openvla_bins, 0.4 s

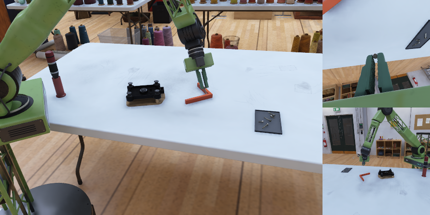R 178 -72 1156, 24 97 1, 97 -24 3, 8. Base. Camera 653, -7 -85 -52

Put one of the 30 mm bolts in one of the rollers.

68 111 156 174 98 109 1 128 128 128
